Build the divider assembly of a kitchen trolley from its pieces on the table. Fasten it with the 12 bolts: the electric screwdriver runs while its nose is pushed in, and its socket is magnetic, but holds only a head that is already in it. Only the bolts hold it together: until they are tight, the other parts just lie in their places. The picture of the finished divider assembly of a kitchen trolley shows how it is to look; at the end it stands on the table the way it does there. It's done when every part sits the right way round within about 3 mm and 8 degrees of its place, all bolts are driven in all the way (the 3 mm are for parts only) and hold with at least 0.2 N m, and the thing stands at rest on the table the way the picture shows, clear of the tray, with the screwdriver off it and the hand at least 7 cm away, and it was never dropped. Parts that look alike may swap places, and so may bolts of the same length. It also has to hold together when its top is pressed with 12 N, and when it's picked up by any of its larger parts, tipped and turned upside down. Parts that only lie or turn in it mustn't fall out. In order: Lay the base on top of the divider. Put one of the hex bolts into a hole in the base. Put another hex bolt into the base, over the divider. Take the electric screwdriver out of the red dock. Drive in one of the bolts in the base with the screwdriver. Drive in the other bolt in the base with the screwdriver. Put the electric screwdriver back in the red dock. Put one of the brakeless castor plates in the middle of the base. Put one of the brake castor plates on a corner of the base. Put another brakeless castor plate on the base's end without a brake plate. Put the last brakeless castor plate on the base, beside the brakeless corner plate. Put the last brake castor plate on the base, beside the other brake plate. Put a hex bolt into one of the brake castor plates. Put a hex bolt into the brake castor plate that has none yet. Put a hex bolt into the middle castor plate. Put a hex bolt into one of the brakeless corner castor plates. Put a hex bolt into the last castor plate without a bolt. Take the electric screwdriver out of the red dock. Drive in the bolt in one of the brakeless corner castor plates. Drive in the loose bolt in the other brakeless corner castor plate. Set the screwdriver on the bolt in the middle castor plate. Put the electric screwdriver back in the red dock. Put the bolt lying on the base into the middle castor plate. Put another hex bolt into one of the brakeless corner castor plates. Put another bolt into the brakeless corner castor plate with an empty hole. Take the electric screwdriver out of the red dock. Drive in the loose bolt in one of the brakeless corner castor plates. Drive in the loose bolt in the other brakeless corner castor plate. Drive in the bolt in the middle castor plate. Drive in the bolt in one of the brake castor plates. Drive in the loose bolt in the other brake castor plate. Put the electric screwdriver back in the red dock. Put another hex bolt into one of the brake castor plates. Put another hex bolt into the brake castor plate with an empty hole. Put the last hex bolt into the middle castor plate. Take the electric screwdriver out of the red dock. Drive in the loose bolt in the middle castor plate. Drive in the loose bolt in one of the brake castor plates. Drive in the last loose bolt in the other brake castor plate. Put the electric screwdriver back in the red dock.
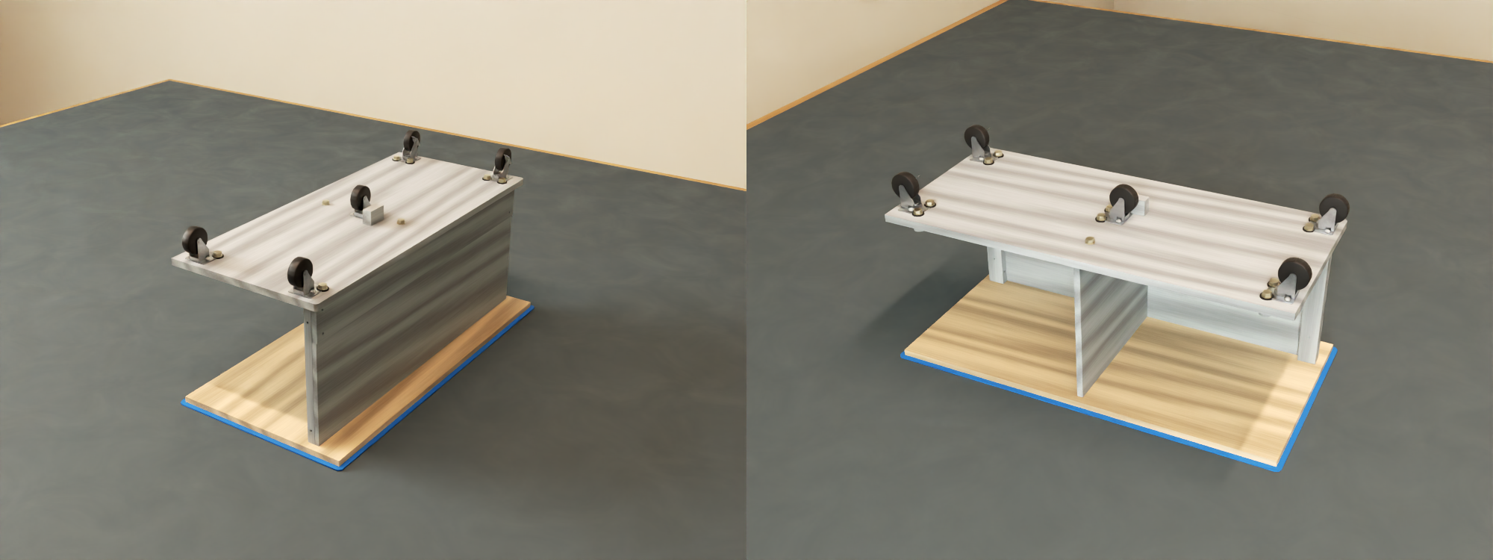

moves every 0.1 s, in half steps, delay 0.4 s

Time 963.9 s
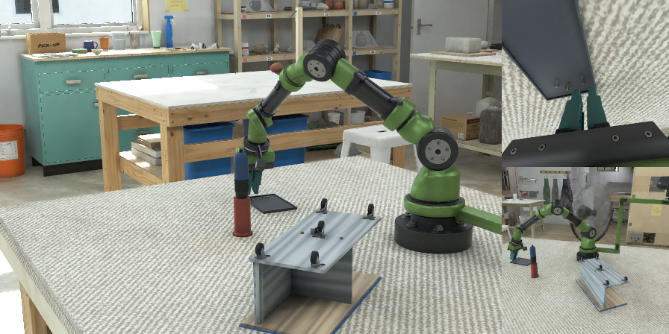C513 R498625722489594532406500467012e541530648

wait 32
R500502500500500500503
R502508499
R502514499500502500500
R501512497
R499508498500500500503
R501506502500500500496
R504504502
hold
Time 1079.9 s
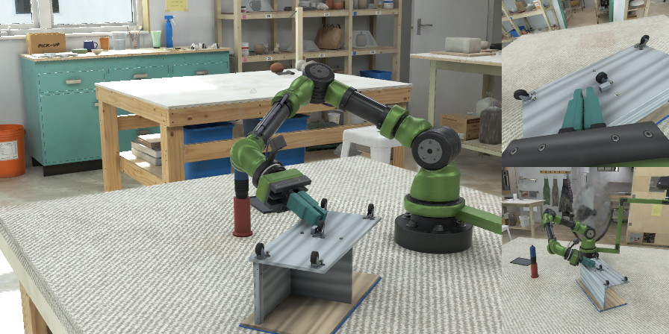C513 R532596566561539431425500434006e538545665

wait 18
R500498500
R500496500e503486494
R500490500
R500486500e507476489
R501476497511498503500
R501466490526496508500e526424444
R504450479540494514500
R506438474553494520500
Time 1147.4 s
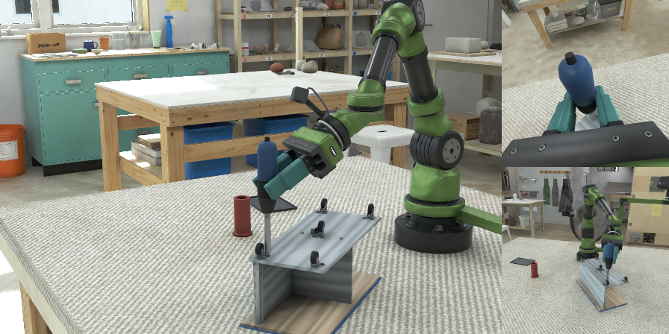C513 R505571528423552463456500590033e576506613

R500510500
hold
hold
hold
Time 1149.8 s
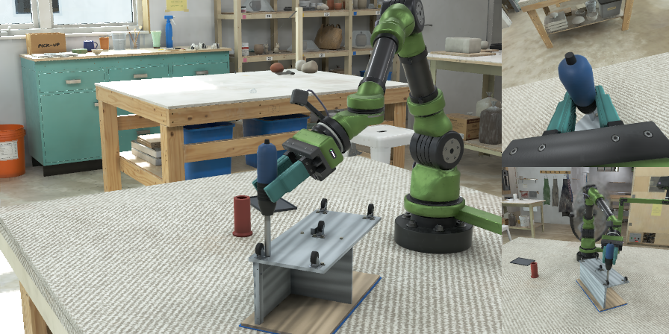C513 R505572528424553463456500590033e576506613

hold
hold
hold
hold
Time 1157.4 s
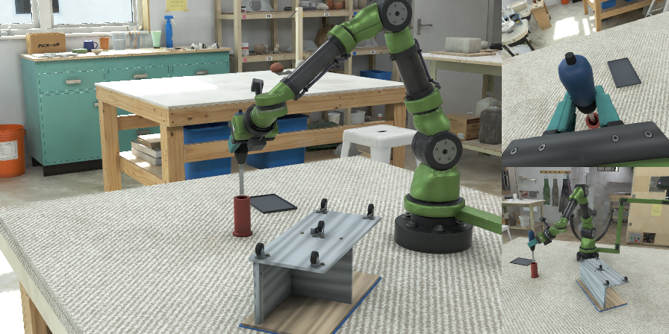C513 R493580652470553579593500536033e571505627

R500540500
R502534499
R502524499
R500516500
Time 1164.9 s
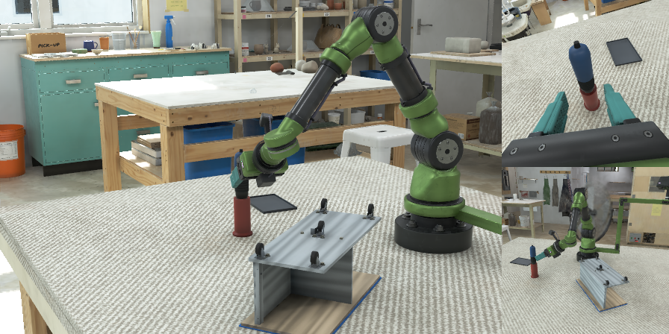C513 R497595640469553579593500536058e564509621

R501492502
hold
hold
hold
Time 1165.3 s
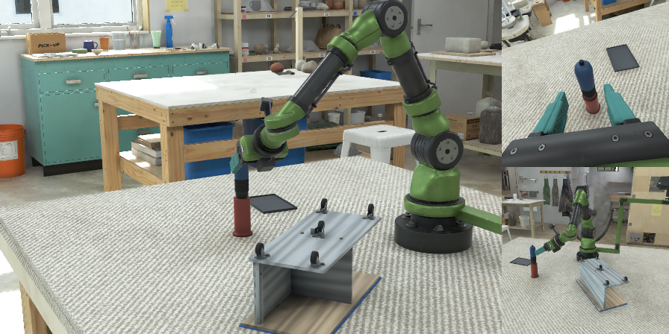C513 R497587639469553579593500536058e569507622

hold
hold
hold
hold
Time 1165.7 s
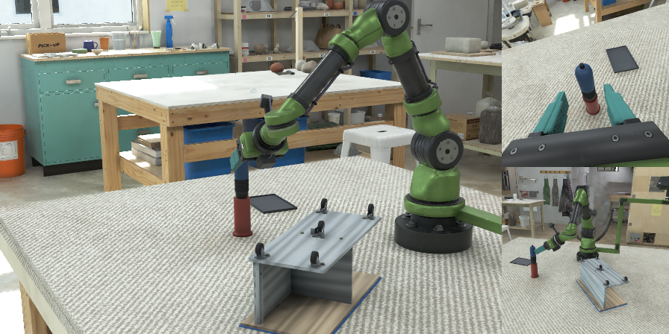C513 R498586640469553579593500536058e569507622

hold
hold
hold
hold
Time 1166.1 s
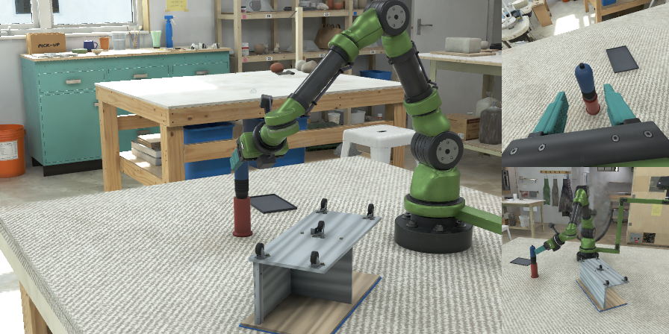C513 R498586640469553579593500536058e569507622

hold
hold
hold
hold
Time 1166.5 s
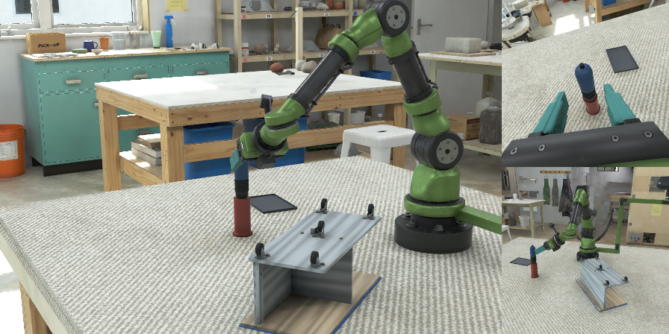C513 R498586640469553579593500536058e569507622

done
